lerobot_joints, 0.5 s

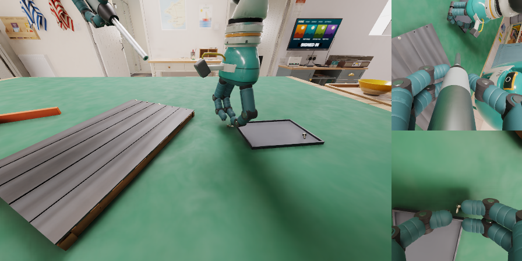R joints 120 52 -101 111 93 -67 64, 450 -84 16, 0 -2 -100, 95 31 -1, 10, tips 0 -14 129, 12 13 131, -12 13 131. L joints 94 67 -46 82 -48 97 -95, 500 162 222, -36 -63 -68, -61 -40 69, 18, tips 0 20 145, 12 -16 146, -12 -15 145. Torso joints 380. Base. Camera 184 -1 163, 84 -1 -54, -1 -100 0
{"right_j1.pos": 120.4, "right_j2.pos": 52.0, "right_j3.pos": -101.0, "right_j4.pos": 111.0, "right_j5.pos": 92.8, "right_j6.pos": -66.5, "right_j7.pos": 64.5, "right_grip.pos": 8, "right_thumb_x.pos": 0.0, "right_thumb_y.pos": -13.7, "right_thumb_z.pos": 129.1, "right_index_x.pos": 11.5, "right_index_y.pos": 13.1, "right_index_z.pos": 130.7, "right_middle_x.pos": -11.5, "right_middle_y.pos": 13.0, "right_middle_z.pos": 130.5, "left_j1.pos": 93.9, "left_j2.pos": 67.3, "left_j3.pos": -46.3, "left_j4.pos": 81.6, "left_j5.pos": -48.1, "left_j6.pos": 96.9, "left_j7.pos": -94.9, "left_grip.pos": 14, "left_thumb_x.pos": 0.0, "left_thumb_y.pos": 19.7, "left_thumb_z.pos": 144.6, "left_index_x.pos": 11.5, "left_index_y.pos": -16.0, "left_index_z.pos": 146.3, "left_middle_x.pos": -11.5, "left_middle_y.pos": -14.8, "left_middle_z.pos": 145.3, "t1.pos": 379.9, "forward.pos": 0.0, "left.pos": 0.0, "turn_left.pos": 0.0}

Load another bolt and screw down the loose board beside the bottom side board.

{"right_j1.pos": 119.7, "right_j2.pos": 51.4, "right_j3.pos": -100.1, "right_j4.pos": 109.7, "right_j5.pos": 94.0, "right_j6.pos": -67.6, "right_j7.pos": 52.1, "right_grip.pos": 8, "right_thumb_x.pos": 0.0, "right_thumb_y.pos": -13.7, "right_thumb_z.pos": 129.1, "right_index_x.pos": 11.5, "right_index_y.pos": 12.5, "right_index_z.pos": 130.3, "right_middle_x.pos": -11.5, "right_middle_y.pos": 12.5, "right_middle_z.pos": 129.8, "left_j1.pos": 94.0, "left_j2.pos": 67.3, "left_j3.pos": -46.2, "left_j4.pos": 81.6, "left_j5.pos": -48.1, "left_j6.pos": 97.0, "left_j7.pos": -94.8, "left_grip.pos": 3, "left_thumb_x.pos": 0.0, "left_thumb_y.pos": -6.3, "left_thumb_z.pos": 132.6, "left_index_x.pos": 11.5, "left_index_y.pos": 7.8, "left_index_z.pos": 135.5, "left_middle_x.pos": -11.5, "left_middle_y.pos": 7.7, "left_middle_z.pos": 133.7, "t1.pos": 379.9, "forward.pos": 0.0, "left.pos": 0.1, "turn_left.pos": 0.0}
